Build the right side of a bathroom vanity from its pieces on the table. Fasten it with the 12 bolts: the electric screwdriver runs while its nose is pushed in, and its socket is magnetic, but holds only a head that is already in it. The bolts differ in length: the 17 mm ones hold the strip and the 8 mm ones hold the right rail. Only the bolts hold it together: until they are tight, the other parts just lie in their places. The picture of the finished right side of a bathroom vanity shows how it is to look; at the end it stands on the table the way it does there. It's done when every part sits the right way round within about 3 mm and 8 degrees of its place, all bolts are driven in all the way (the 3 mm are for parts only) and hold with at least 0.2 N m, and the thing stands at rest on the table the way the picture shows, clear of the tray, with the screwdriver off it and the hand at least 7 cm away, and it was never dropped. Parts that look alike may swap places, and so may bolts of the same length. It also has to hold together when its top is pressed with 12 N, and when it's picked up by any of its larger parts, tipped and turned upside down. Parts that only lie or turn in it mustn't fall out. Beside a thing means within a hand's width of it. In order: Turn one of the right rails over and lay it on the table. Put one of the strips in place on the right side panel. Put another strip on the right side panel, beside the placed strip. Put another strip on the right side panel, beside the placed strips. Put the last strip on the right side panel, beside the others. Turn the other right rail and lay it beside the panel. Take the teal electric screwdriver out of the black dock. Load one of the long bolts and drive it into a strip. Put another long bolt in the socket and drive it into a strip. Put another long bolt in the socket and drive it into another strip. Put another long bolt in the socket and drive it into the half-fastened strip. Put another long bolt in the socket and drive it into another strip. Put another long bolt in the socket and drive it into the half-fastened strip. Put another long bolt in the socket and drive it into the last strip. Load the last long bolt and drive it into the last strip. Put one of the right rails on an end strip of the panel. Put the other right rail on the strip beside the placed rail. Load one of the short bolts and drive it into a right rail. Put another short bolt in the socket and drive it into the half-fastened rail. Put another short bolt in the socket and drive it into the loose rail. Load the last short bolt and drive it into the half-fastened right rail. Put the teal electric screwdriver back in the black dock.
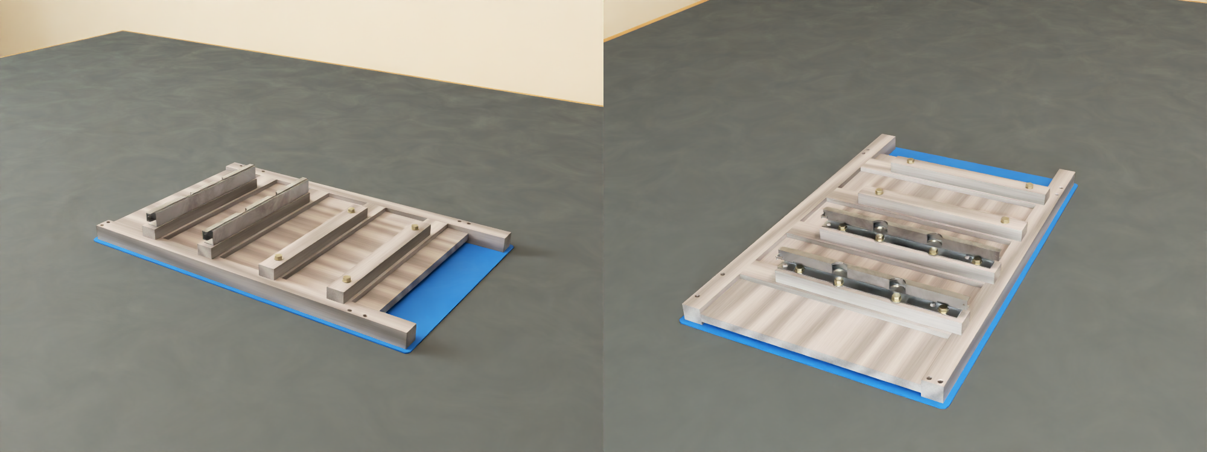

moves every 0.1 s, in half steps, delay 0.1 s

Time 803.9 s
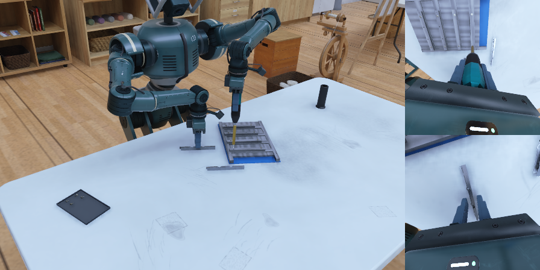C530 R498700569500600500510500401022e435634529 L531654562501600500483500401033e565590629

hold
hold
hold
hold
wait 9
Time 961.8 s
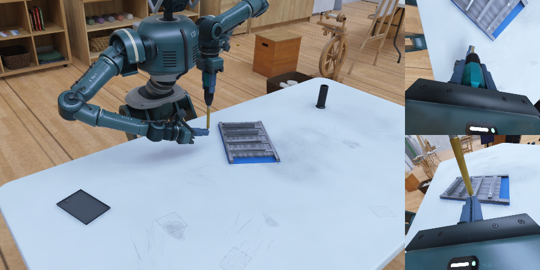C530 R508682565585525545547499412002e389644540 L506638564500600499552499415033e551574626

L498502501500506500500
L501500502500520500500
L501500502500532500500
L502500499500538500500
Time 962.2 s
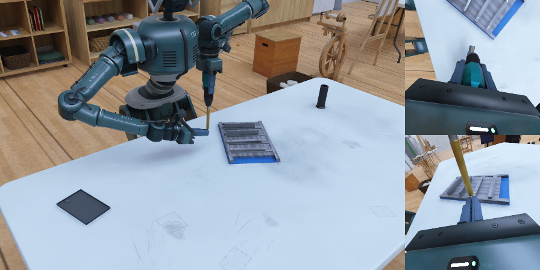C530 R508682565585526545547499412002e389644540 L506639564500600499543499410033e551574625

L498500497500540500500
L495500499500538500500e500506496
L495500503500538500500
L497498507498538501500
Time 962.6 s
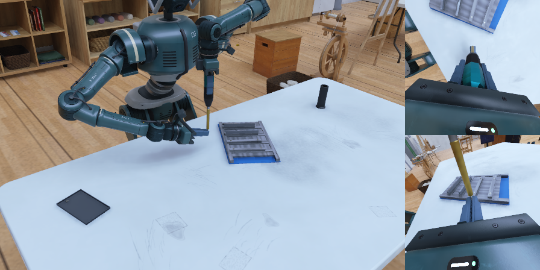C530 R508683565585526545547499412002e389644540 L505639564501600500516500401033e552577624

R500498500 L501498506499538503500
L505500504501538502500
L505500501501538502500
L502500499502538499500
